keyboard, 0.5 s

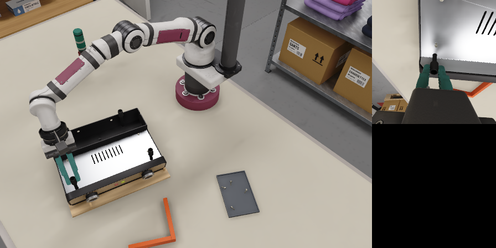R -313 862 529, 15 94 -31, 89 0 45, 16. Camera 970, 1 76 65, 100 -1 0

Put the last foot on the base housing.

> f5 w1 x6
